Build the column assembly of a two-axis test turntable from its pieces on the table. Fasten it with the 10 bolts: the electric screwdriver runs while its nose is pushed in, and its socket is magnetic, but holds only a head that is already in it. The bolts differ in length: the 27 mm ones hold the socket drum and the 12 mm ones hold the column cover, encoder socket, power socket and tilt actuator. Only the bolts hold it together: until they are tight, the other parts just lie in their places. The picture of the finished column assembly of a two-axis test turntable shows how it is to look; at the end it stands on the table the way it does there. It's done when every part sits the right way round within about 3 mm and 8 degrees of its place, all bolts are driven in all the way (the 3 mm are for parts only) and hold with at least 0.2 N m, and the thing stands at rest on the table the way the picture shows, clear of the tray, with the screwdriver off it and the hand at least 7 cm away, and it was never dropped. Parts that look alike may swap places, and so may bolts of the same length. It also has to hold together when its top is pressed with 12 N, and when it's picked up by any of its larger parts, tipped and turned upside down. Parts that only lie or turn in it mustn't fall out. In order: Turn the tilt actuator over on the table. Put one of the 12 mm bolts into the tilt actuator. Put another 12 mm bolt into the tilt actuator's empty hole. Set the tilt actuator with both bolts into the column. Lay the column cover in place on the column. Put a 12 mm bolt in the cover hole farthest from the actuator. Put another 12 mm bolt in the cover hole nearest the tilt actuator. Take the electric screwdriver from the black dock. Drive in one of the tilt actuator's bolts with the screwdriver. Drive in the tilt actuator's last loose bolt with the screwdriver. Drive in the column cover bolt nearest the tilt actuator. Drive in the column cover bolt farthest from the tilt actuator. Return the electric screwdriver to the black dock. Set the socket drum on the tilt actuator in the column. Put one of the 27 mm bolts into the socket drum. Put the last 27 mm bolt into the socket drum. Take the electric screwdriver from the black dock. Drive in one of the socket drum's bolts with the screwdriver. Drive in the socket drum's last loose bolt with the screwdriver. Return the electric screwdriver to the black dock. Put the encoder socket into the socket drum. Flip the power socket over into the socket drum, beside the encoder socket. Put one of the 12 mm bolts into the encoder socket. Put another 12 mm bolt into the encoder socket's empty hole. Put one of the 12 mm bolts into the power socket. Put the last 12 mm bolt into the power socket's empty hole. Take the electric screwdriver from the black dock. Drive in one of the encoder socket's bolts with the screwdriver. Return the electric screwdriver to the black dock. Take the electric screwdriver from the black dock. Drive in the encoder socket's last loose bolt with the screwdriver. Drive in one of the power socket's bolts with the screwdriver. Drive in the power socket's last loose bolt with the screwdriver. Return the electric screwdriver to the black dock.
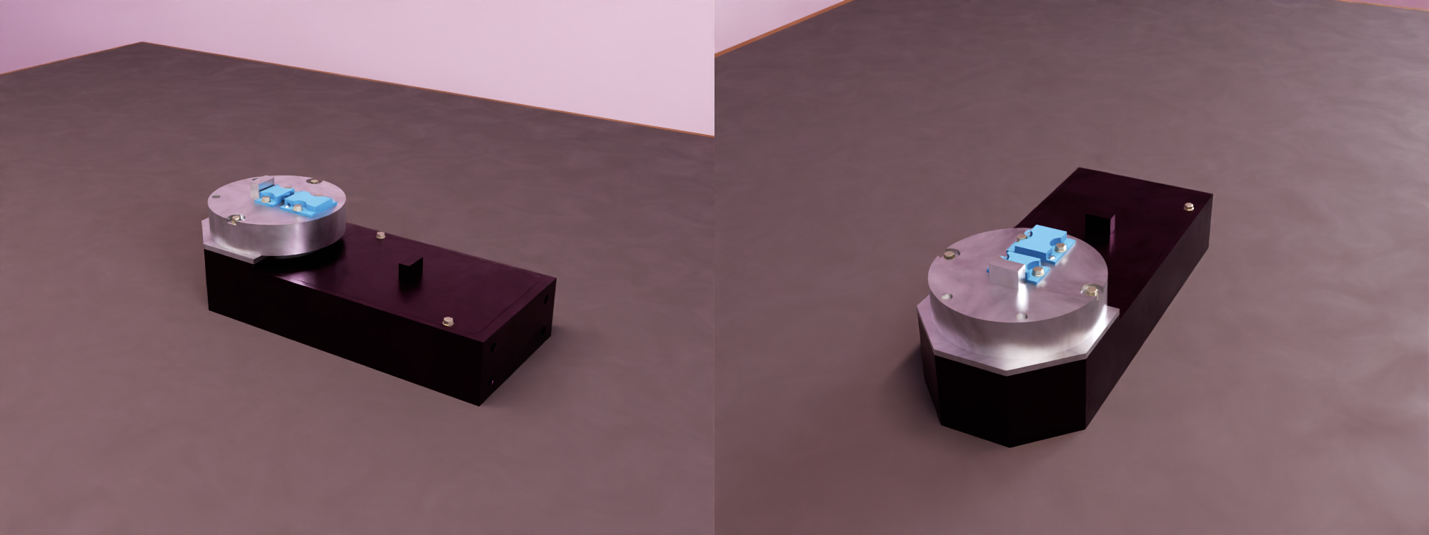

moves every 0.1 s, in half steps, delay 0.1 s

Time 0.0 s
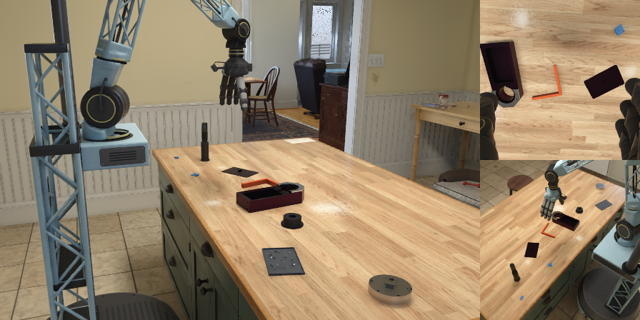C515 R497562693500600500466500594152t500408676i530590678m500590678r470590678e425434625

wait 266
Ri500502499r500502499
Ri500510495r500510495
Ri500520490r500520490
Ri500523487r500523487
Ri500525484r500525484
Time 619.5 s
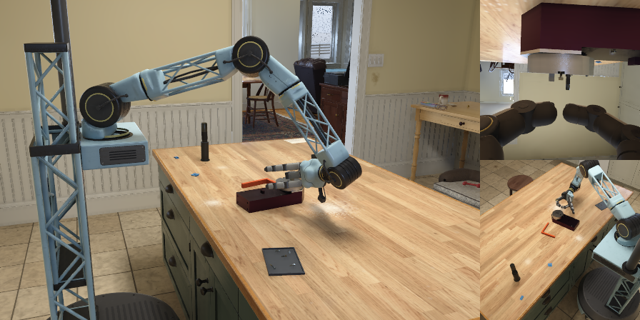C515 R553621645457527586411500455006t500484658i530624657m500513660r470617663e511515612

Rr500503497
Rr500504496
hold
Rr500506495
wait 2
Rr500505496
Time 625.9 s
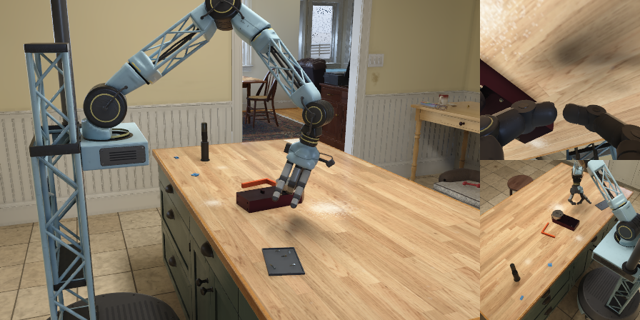C515 R544624606474596510476504403006t500484658i530624657m500513660r470622659e489477637

R483514435500436493500
R482512429500436493500
R482512429502436492500
R484512428504436491500
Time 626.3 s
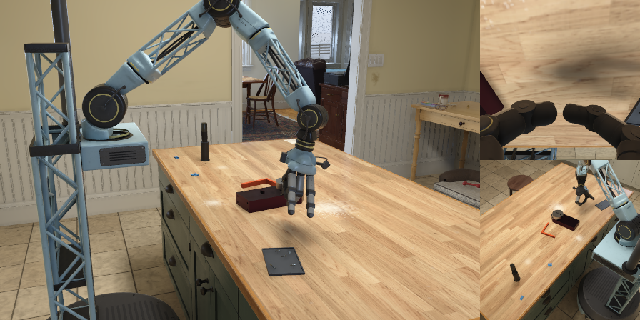C515 R541627591477597499523505403006t500484658i530624657m500513660r470622659e488475630

R484516428505436492500
R483518426504436495500
R482516424504436495500
R482514424506434494500
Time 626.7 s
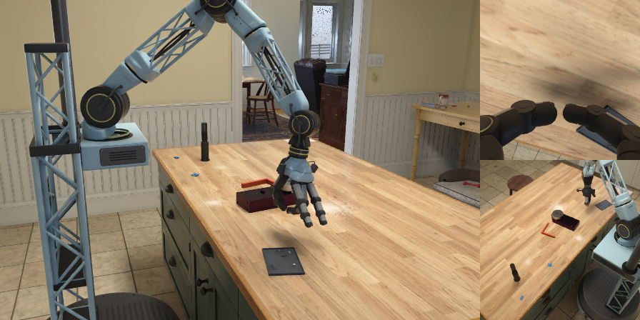C515 R537631576483598494566506425006t500484658i530624657m500513660r470622659e487472618

R481512427509434495500
R482512429508434497500
R485514427508436497500
R485516427509436499500
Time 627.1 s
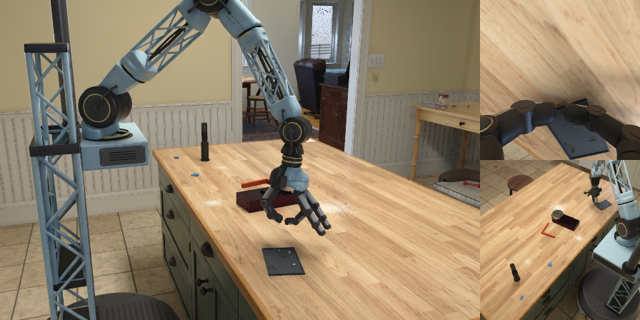C515 R534634560489599492594507465006t500484658i530624657m500513660r470622659e484471601

R482516422509438499500
R482516417507442500500
R481518413507446500500
R481520408506452501500
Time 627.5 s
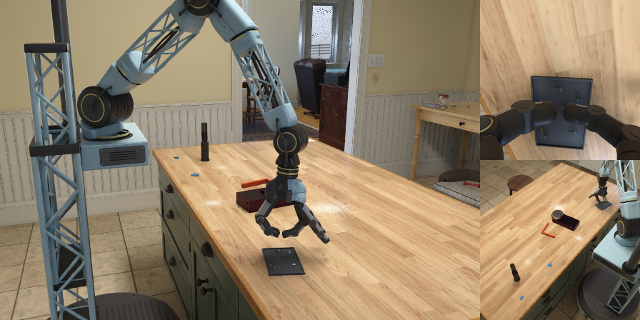C515 R530637543492600494599509510006t500484658i530624657m500513660r470622659e480472582

R478522408506458501500
R479524421504466502500
R484522437503474501500
R492518460502484499500
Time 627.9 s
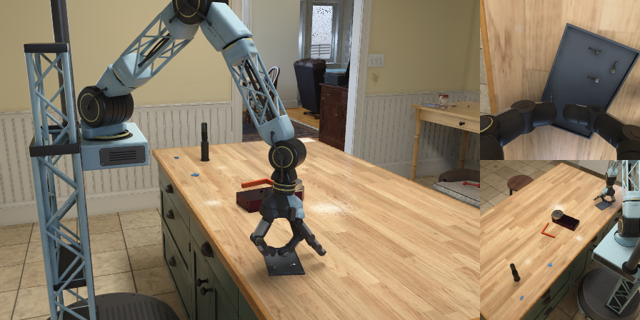C515 R526642525492600496592509539006t500484658i530624657m500513660r470622659e476478564

R494514475500492500500
hold
R499504498
hold
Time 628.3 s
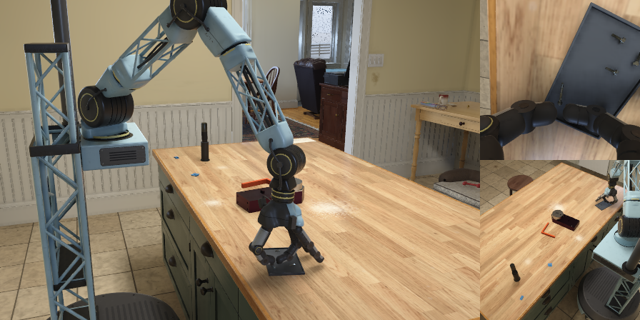C515 R525644521492600496589509544006t500484658i530624657m500513660r470622659e475481559

hold
hold
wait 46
R500500500501502497500
R498504501503504493500
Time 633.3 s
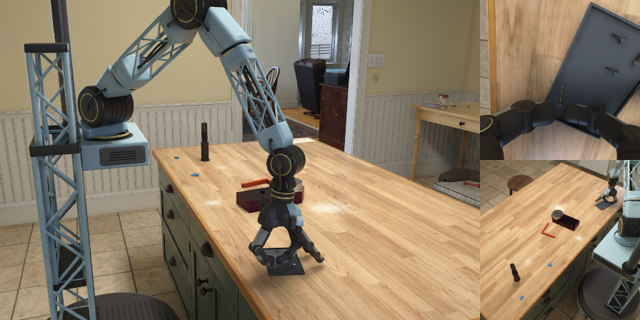C515 R525645521492600496590509544006t500484658i530624657m500513660r470622659e475481559

R498506501504506491500
R498510501504508491500
R500510500504508491500
R499510498
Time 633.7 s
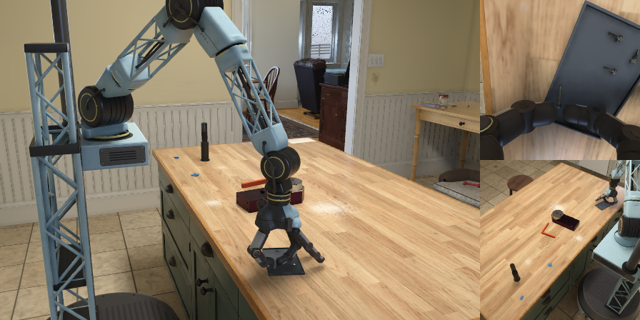C515 R525646521498600498592503539006t500484658i530624657m500513660r470622659e473481556

R500506500
R502502503502496499500
R504500502502490499500
R504498502500486500500
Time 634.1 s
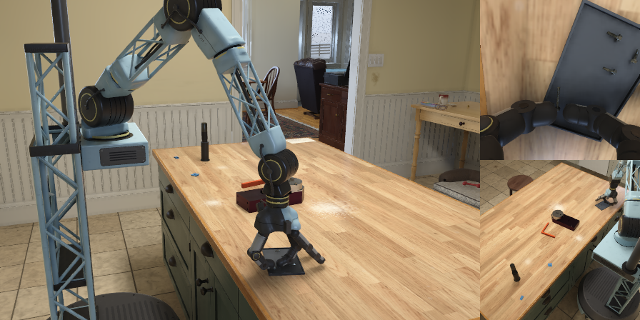C515 R526647521500600500592500540006t500484658i530624657m500513660r470622659e471481553

R508500505500480500500
R509500506500474500500
R508500505500474500500
R509500506500476500500
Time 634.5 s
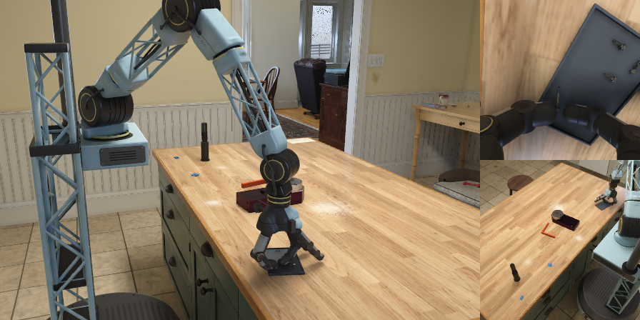C515 R527648522500600500584500554006t500484658i530624657m500513660r470622659e471482552

R508498505500480500500
R504498502500486500500
R503498501
R500496500
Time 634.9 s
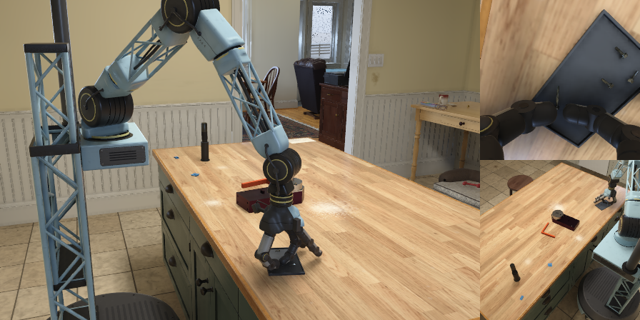C515 R528647523499600500576501564006t500484658i530624657m500513660r470622659e470482551

R499492498
R499490498
R499490498
R500492500
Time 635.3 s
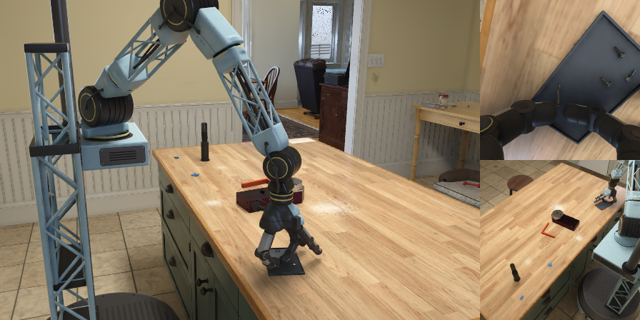C515 R528646523500600500577500564006t500484658i530624657m500513660r470622659e470481551

R498494501
hold
hold
hold
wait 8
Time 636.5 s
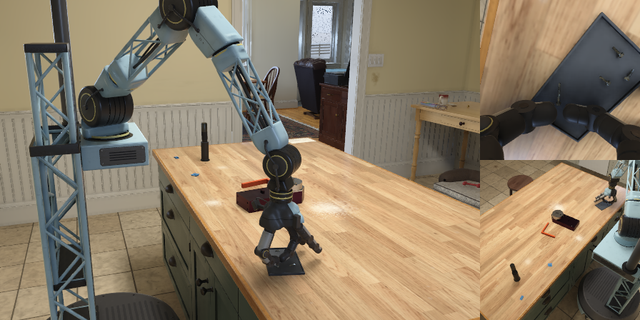C515 R528645523500600500577501564006t500484658i530624657m500513660r470622659e469481552

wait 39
R500502500
R499506498
R499510498
R500512500
R500512500
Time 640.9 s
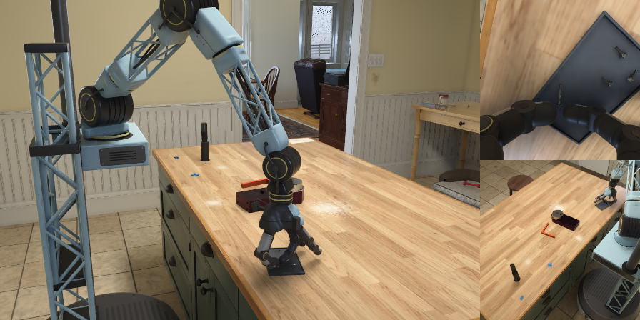C515 R528646522499600500577501564006t500484658i530624657m500513660r470622659e470481551

R500510500
hold
hold
hold
hold
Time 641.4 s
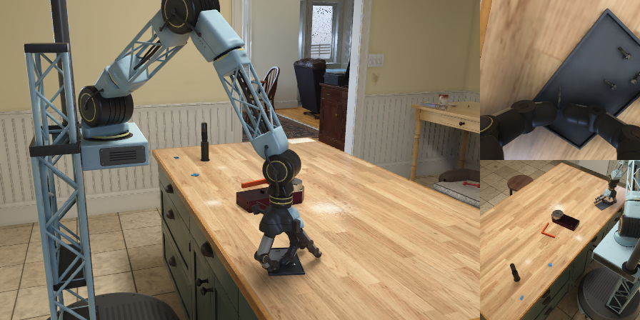C515 R528648522500600500577501564006t500484658i530624657m500513660r470622659e470483551

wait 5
R500500500500498500500
hold
R498500501
hold
hold
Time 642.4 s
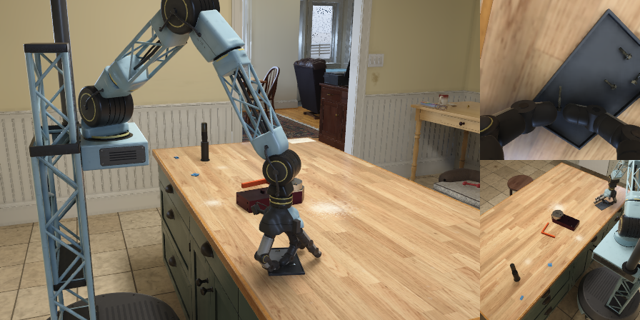C515 R528648522500600500576501565006t500484658i530624657m500513660r470622659e470483551

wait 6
Rm500499500r500502498
Rt500504500m500496500
Rt500505500m500495500
Rm500495500r500503497
Rt500504500m500496500
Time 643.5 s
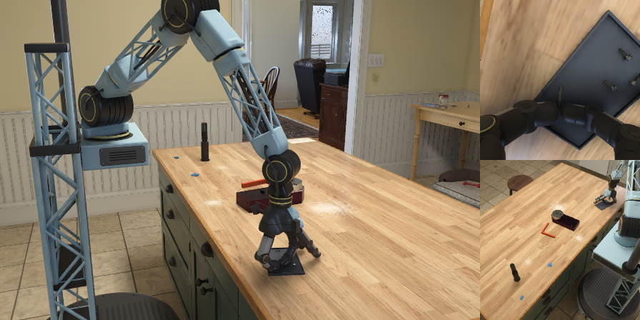C515 R528648523500600500576501565000t500487658i530624657m500510660r470621660e470483551

Rt500500499i500499501m500498498r500503497
Ri500495504m500497498r500501499
Ri500493506r500499500
Rt500501499i500492506m500498499r500499501
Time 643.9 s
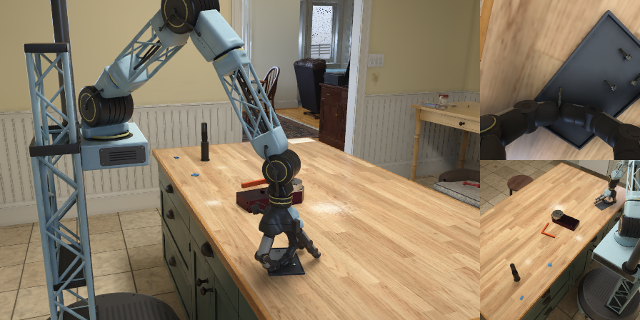C515 R528648523500600500576501565000t500487658i530622659m500510660r470620661e470483551

R500500500495500496500t500502499i500494505
R498500501490500492500i500495503r500501499
R499500503489500490500i500497502
R499500503490500492500
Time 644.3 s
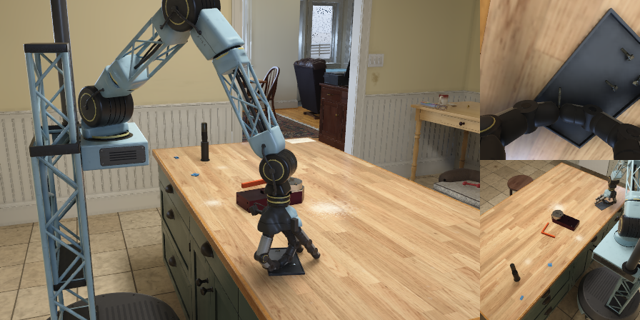C515 R528648523503600496576500565000t500487658i530615664m500509660r470618663e471481552

R498502501492500495500r500498501
R498500501496500498500r500497502
R500498500501500502500r500496502
R500494500503500505500r500497502
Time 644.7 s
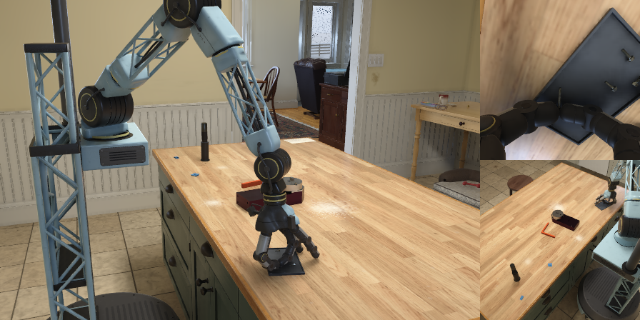C515 R528648523507599492576500565000t500487658i530615664m500509660r470616664e471479555

R502488499507500507500i500498502
R502486499511500510500
R501490497511500510500
hold
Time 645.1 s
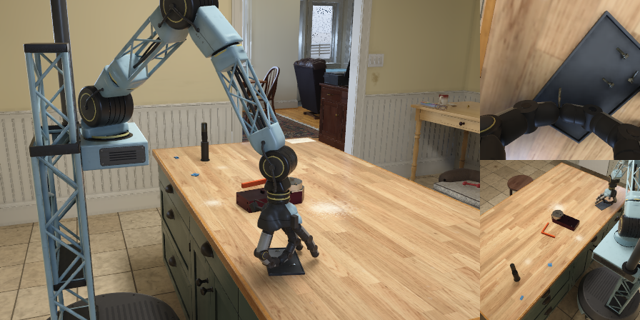C515 R528646522501600498576500565000t500487658i530614666m500509660r470613666e469480552

hold
hold
R500498500
hold
hold
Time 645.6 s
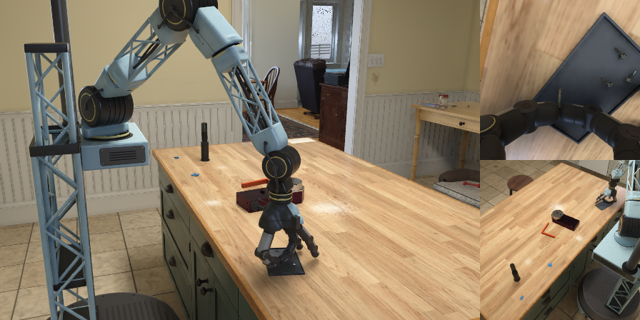C515 R528646523500600500576500565000t500487658i530613666m500509660r470613666e469481551

hold
hold
hold
hold
hold
hold
R500500500
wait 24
Rt500502498
R499496503t500503498i500498501r500498501
R499490506m500497499r500497502
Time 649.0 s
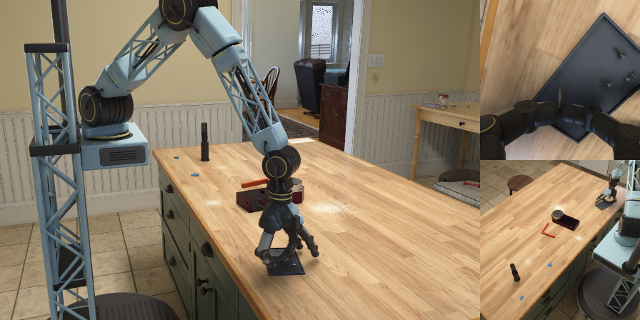C515 R528645523500600500576500565000t500487658i530613666m500510660r470613666e469481551

R502484518499502498500i500497502r500497502
R503480536499504498500i500497502r500497502
R505476558497508499500
R507474573497510499500
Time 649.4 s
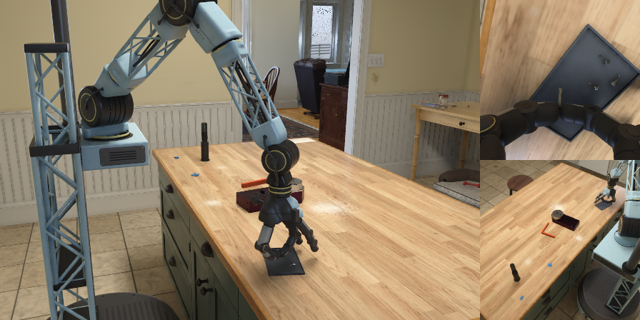C515 R528642528501600499578500563000t500487658i530610668m500510660r470610668e469478554

R510476588496512498500r500499501
R508480596496512498500
R509482598494514499500
R510482597494518499500i500499501
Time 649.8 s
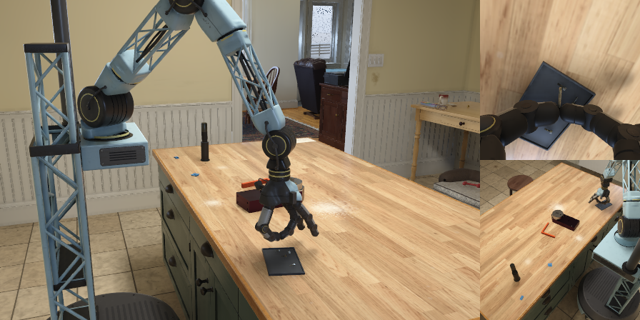C515 R530637546502600496583500556000t500487658i530609669m500510660r470609669e471470569

R512480596493522497500e513472590
R509480595492522498500e508476582
R509482591492522498500e504480575
R509484584492522498500i500500499
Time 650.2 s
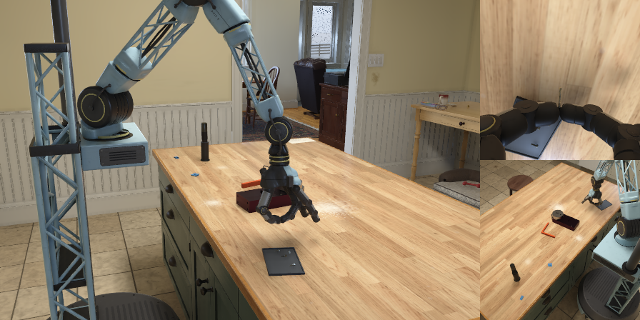C515 R532633566503599490591501542000t500487658i530608670m500510660r470608669e474465587

R510484581492520498500i500501499
R508484582492520498500i500500499
R505484581493520497500
R507482580492520498500
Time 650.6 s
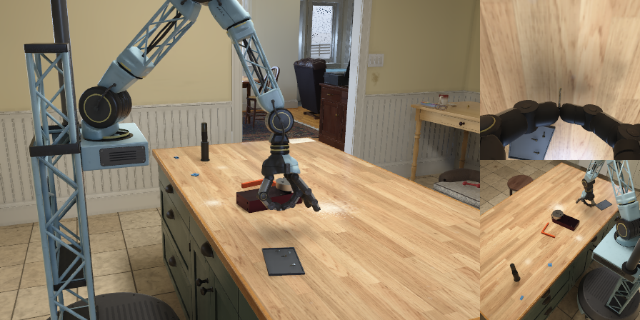C515 R534630583503599484596501527000t500487658i530608669m500510660r470608669e476462606

R507482580492520498500
R509484586492522498500
R510486588491522501500
R512484591489524502500
